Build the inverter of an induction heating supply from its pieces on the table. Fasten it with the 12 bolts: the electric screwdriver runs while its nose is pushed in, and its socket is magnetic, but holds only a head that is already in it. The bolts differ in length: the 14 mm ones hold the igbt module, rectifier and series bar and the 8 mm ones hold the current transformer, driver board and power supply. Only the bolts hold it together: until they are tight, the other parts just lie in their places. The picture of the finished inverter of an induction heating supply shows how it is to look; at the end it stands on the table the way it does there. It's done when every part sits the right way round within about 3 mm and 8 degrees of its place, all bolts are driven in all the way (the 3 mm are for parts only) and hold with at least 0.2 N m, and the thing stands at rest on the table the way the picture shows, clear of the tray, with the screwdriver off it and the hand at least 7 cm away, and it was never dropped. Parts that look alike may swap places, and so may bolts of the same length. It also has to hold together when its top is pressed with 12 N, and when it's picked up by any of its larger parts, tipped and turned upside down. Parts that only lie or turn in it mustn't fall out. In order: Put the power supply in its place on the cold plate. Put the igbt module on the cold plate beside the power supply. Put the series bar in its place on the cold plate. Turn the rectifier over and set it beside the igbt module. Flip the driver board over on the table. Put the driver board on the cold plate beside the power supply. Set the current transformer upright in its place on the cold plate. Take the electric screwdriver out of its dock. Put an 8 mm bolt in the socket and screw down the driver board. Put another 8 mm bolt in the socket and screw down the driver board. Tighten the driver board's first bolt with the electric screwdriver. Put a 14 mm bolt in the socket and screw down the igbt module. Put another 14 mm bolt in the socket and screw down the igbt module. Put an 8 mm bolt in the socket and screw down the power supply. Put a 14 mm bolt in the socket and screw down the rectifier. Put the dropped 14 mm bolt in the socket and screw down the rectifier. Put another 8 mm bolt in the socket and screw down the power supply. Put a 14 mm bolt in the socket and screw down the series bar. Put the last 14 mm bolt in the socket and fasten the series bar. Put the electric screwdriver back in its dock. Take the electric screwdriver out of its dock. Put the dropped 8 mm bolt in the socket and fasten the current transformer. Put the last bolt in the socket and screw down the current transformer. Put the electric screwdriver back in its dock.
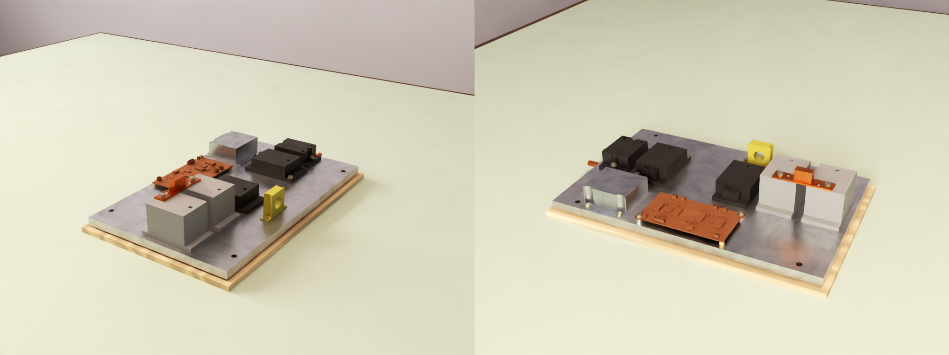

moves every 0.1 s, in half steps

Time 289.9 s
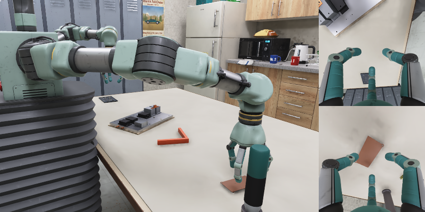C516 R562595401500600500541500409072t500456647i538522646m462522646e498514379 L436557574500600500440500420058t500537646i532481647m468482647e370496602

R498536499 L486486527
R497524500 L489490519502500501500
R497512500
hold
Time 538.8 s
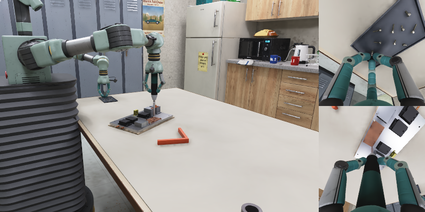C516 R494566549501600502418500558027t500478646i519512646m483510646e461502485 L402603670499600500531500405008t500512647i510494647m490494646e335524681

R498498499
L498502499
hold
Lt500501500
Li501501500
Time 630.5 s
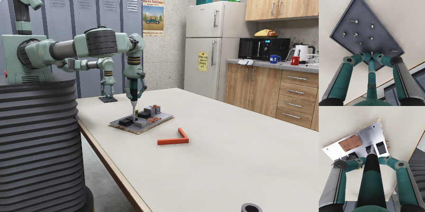C516 R470567525497600506400497497026t500477646i521512646m486508645e452506454 L411603668500600500403500477008t500512646i510494646m490494646e341549675

R498518499t501529483 Le504498501
R497532500t501529483
R496540499t501529483
R496548499i464479473m533480471
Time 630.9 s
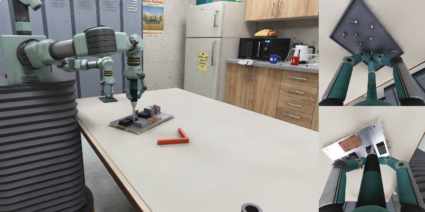C516 R470568526497600506400497497026t500478645i521512646m486509645e452506454 L411603667500600500403500477008t500512646i511494646m490494646e341548675

R497548498
Rt500529483 Lt500501501
R501548496
hold
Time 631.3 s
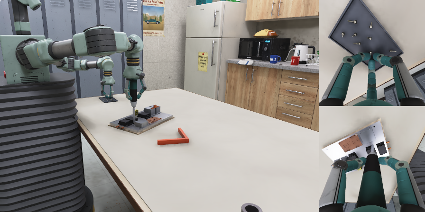C516 R470569526498600506400498497026t500478645i521513645m486509645e452506455 L411603668500600500403500477008t500512646i511494646m490494646e342548675

hold
R499548494
hold
hold
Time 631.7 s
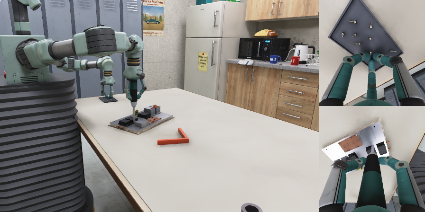C516 R470569526498600505400498497026t500478645i521513645m486509645e453506455 L411603668500600500403500477008t500512647i511494646m490494646e342548675

R499548494
hold
hold
hold
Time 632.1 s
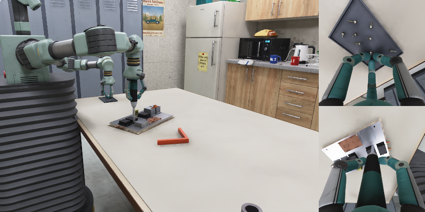C516 R470569526498600505400498497026t500478645i521513645m486509645e453506456 L411603668500600500403500477008t500512647i511494646m490494646e342548675

hold
hold
hold
hold
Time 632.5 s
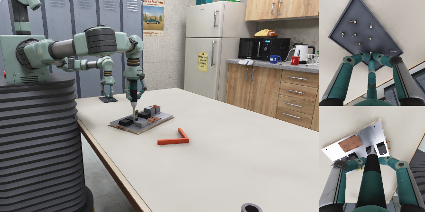C516 R470569526498600505400498497026t500478645i521512646m487510645e453506456 L411603668500600500403500477008t500512647i511494646m490494646e342548675

hold
hold
hold
hold
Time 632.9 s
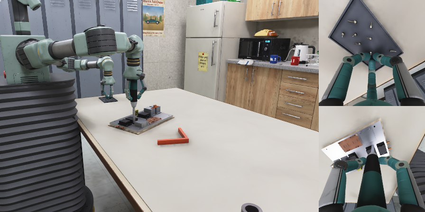C516 R470569526498600505400498497026t500478645i521513646m486509645e453506456 L411603668500600500403500477008t500512647i511494646m490494646e342548675

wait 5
R499542494 Lt500496500i496502500m504502500
R497532493 Lt500495500
R497516493 Lt500495500i496502500m504503500
R500494493 Lt500495500i496502500m504502500
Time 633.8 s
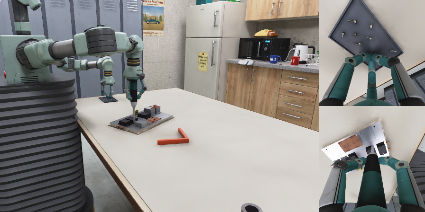C516 R470569526498600505400498497026t500478645i521513646m486509645e453506455 L411603668500600500403500477001t500508647i508496647m493496647e342548675

R499470494m533480471 Lt500497499i496502498m504502498
R499446494 Lt500484490i480511486m520511486
R496432495 Lt500473481i468518471m532518471
R495432497 Lt500469476i464521463m536521463
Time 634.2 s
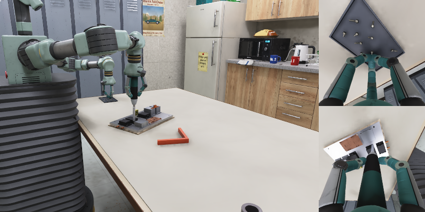C516 R471565525496600506400496497026t500478645i521513646m486509645e452504454 L412603668499600500403499476000t500505646i505498646m494497646e341548676

R496448499 L496500499i466519465
R497468500 L497494498t500471478
L498486499
L498476499
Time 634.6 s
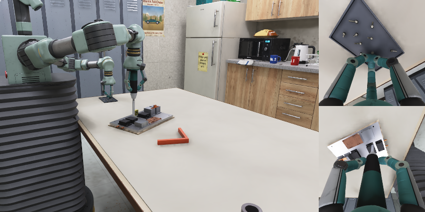C516 R470558525496600506400497497026t500478645i521513646m486509645e451501454 L411603667500600500403500477000t500504645i504499645m495496646e341548676

L498470499
L498472499
L497478500
L497486500
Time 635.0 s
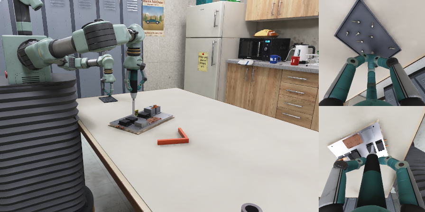C516 R470558525496600506400497497026t500478645i521513646m486509645e451501454 L411599667500600500403500477000t500504645i504499645m495496646e341546676

hold
hold
hold
hold
hold
hold
hold
hold
hold
hold
hold
hold
hold
hold
hold
hold
hold
hold
Ri465478473
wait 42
L498492499
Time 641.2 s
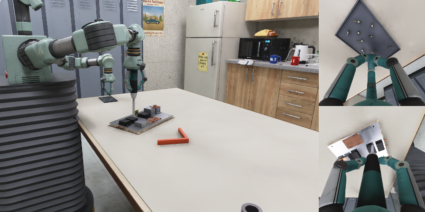C516 R470558525496600506400497497026t500478645i521513646m486509645e451501454 L411598667500600500403500477000t500504645i504499645m495496646e341545676

R498492499 L498484499500504500500
R498490499 L499476494500510500500
R498488499 L500470493498520499500
R497488500 L503468485497534498500
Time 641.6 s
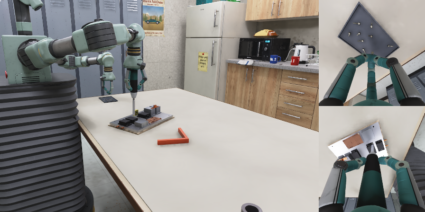C516 R470557525496600506400497497026t500478645i521513646m486509645e451501454 L412595667500600500401500483000t500504645i504499645m495496646e342543677

R498488503 L505468482496550495500
R495486507502502501500 L508474474496566495500
R495486511502504501500 L511480471495580494500
R494486513503506502500 L513486468495588494500
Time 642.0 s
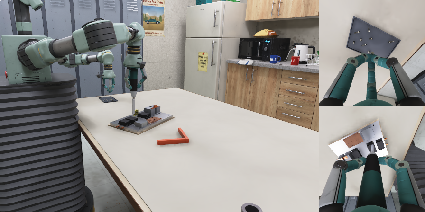C516 R470556526496600507400496498026t500478645i521513646m486509645e451500454 L413592663502600498401502513000t500504645i504499645m495496646e343540677

R491486516503506502500 L514488466494594491500
R492484519505506503500 L514490463495596489500
R489484522506508502500 L514492463496596488500
R490484525508508503500 L514492463496596488500
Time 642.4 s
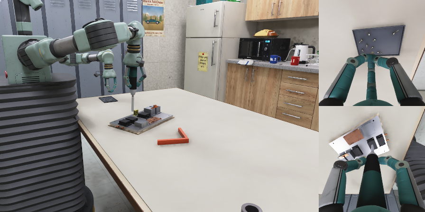C516 R469554529495599509400495501026t500478645i521513646m486509645e452500456 L416590658504600493421507560000t500504645i504499645m495496646e344538677

R489484529507510505500 L514492466498596486500
R487484532507510505500 L512490465498596486500
R488484535508512506500 L514490466497594483500
R486486537510512507500 L514490463497594483500
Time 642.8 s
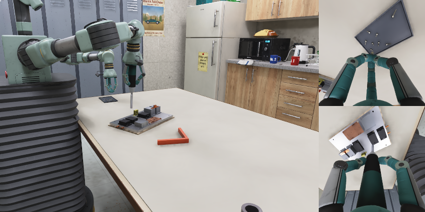C516 R467552535492599514401491508026t500478645i521513646m486509645e453500458 L419589651507599488468514594000t500504645i504499645m495496646e346536677

R485488538510514507500 L514492463498594482500
R485490543510516507500 L514492463501596481500
R483490545510516510500 L514492463502596480500
R484490547510516510500 L514492463502594480500
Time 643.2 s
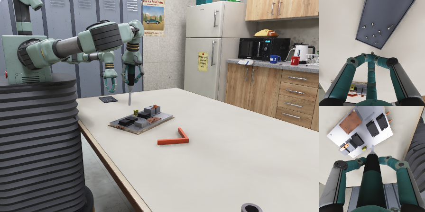C516 R465551542490597520402486515026t500478645i521513646m486509645e454501461 L421588646510598484521514597000t500504645i504499645m495496646e348535677

R482490546510516510500m534481470 L514492463501594478500
R484492547510516510500 L514492463502594477500
R484492547510516510500 L512490465503594475500
R484490547510516510500 L512490465504594473500
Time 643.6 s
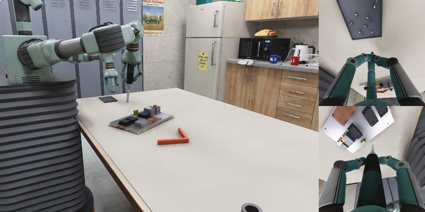C516 R463551550486595527405480523026t500478645i521513646m486509645e456502465 L424587640512597479568507573000t500504645i504499645m495496646e350533676

R483490545510514510500e510504524 L512490465504592473500
R482490546510514510500 L512492465505592472500
R482492546510514510500 L514492463505592472500
R482492546510516510500 L514490463506592470500
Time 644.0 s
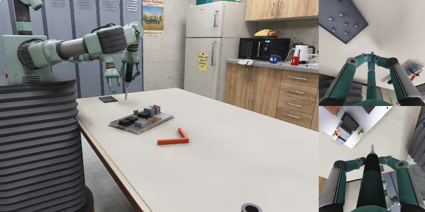C516 R461550557483593533408473529026t500478645i521513646m486509645e458503468 L426586634515596474595493531000t500504645i504499645m495496646e352532676

R482490546509516511500m533480470 L514490463506592470500
R482490546509516511500 L512492465507592469500
R482492546509514511500 L512492465509592467500
R482492546509514511500 L514492463509590467500
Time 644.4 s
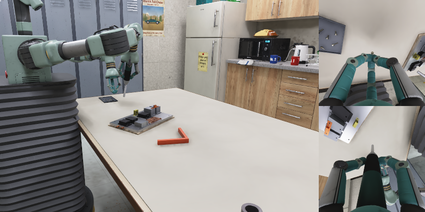C516 R458549565481590539413466535026t500478645i521513646m486509645e459505472 L429585628517594470595477481000t500504645i504499645m495495646e354531675

R482492546509514511500 L514492463510590465500
R482492546509514511500 L512492462510590465500
R483492545509514511500 L511492464511590464500
R483492542509512511500 L512492462509588462500
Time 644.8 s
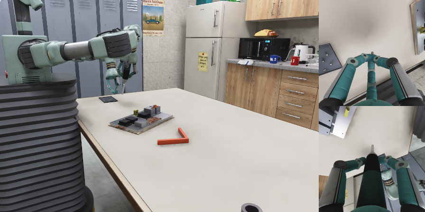C516 R456548572479587544417460539026t500478645i521513646m486509645e461507476 L431585623519593467574465442000t500504645i504499645m495495646e357530674

R485492538509512511500 L514492463510588461500
R488492535508510510500 L514492463510588461500
R487492532506510509500 L512490465512588459500
R489494529506510509500 L512492465513586458500
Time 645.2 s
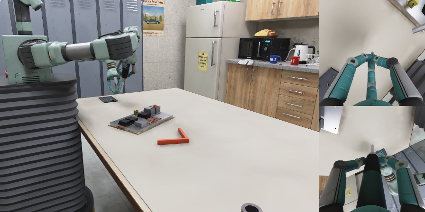C516 R454548578476583550423453543026t500478645i521513646m486509645e462509479 L434584617521590462523458412000t500504645i504499645m495495646e359530673

R489494526504508508500 L512492465513586458500
R489494522504506508500 L512492465514582459500
R491494520504506505500 L514490466514578459500
R491494516504506505500 L511492471514570463500
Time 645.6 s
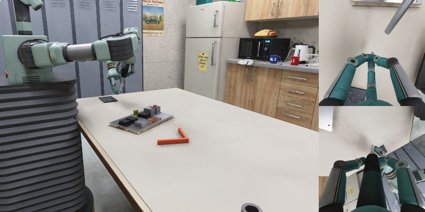C516 R453547582475581552427448544026t500478645i521512646m486509645e462511482 L437583611524588459473465410000t500504645i504499645m495495646e362530672

R494494513 L508492474510560468500
R493494510 L505494479507544476500
R495494507502502501500 L503496485504530483500
L501496491502518490500
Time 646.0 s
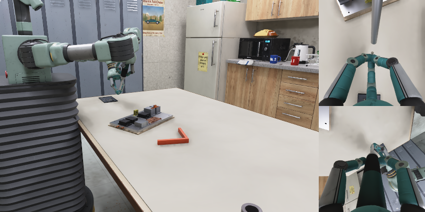C516 R452547584474580554428447545026t500478645i521513646m486509645e462511483 L438582608525587456448474419000t500504645i504499645m495495646e363530671

R496496502 L500498497
hold
hold
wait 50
L498494496
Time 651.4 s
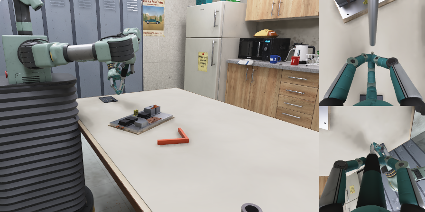C516 R452547584474580554428447545026t500478645i521512646m486509645e463511483 L438582608525586456446475420000t500504645i504499645m495495646e363530671

L500488493
L504480488
L505474486
L506472485
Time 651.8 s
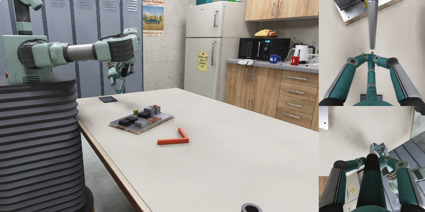C516 R452547584474580554428447545026t500478645i521513646m486509645e463511483 L439579606525586456446475420000t500504645i504499645m495495646e364529670

L504476488
L502482490
L501488496
hold
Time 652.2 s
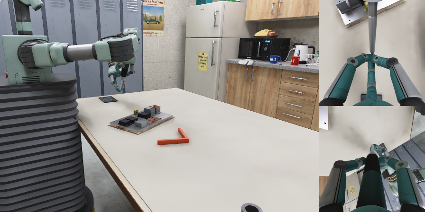C516 R452547584474580554428447545026t500478645i521513646m486509645e463511483 L440577605525586456446475420000t500504645i504499645m495495646e366527669

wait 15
L497496498
L498496496
hold
L501494496
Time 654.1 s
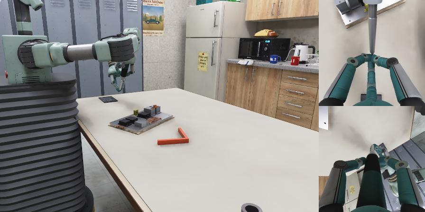C516 R452547584474580554428447545026t500478645i521513646m486509645e463511483 L440577605525586456446475420000t500504645i504499645m495495646e366527669

hold
L500494497
hold
L498496499
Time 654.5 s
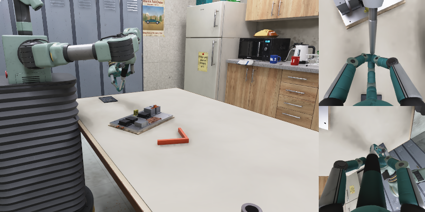C516 R452547584474580554428447545026t500478645i521513646m486509645e463511483 L440576604525586456446475420000t500504645i504499645m495495646e366527669

hold
L497496500
L496496499
hold
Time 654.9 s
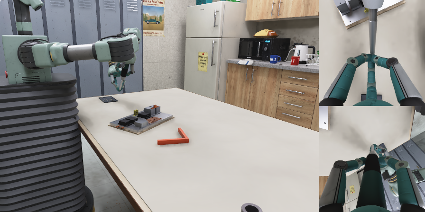C516 R452547584474580554428447545026t500478645i521513646m486509645e463511483 L440576604525586456446475420000t500504645i505499645m495495646e366527669

L495498497
hold
L498498496
L501498498
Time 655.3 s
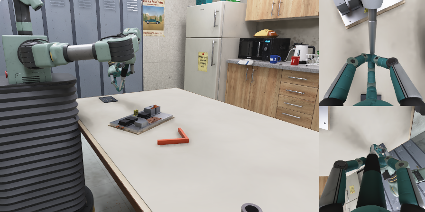C516 R452547584474580554428447545026t500478645i521513646m486509645e463511483 L440576604525586456446475420000t500504645i505499645m495495646e366527669

hold
L500496503
hold
L496494502
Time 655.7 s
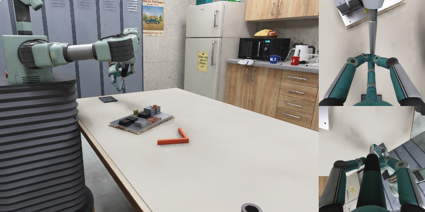C516 R452547584475580554428447545026t500478645i521512646m486509645e463511483 L440576604525586456446475420000t500504645i505499645m495495646e367527669

L493494500
L492496497
hold
L498498496
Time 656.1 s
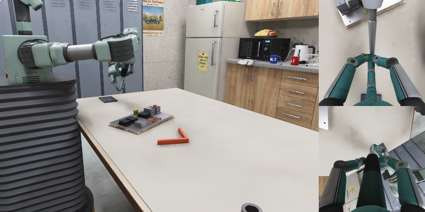C516 R452547584474580554428447545026t500478645i521513646m486509645e463511483 L440576604525586456446475420000t500504645i505499645m495495646e366527669

R498496499
L501496498
hold
hold
